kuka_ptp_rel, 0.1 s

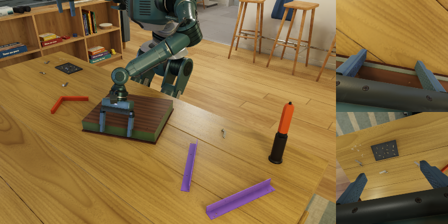R joints 62 83 -32 127 -74 115 -134, 300 -356 328, 0 0 -100, 0 100 0, 110. L joints 79 46 -106 76 -115 54 -112, 589 349 41, 35 16 -92, 42 -91 0, 100. Torso joints 396. Base. Camera 1113 1070 661, -64 -56 -52, -66 75 0

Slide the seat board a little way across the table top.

L: PTP_REL {A1 0.05, A2 1.07, A3 -0.20, A4 2.19, A5 -1.03, A6 0.33, A7 1.38}
L: GRIP(100.0)
